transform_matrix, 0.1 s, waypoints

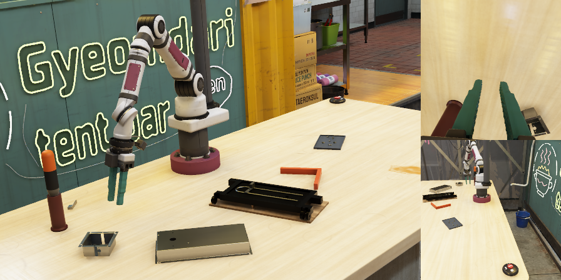R 144 -421 64, -3 -24 -97, 100 8 -5, 29. Camera 1545 -1274 748, -72 63 -31, 67 74 -7
matrix: -0.087 0.996 -0.035 0.144 0.968 0.076 -0.240 -0.421 -0.237 -0.054 -0.970 0.064; gripper: 0.029

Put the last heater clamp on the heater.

matrix: 0.170 0.982 -0.079 0.096 0.969 -0.181 -0.169 -0.439 -0.180 -0.048 -0.982 0.057
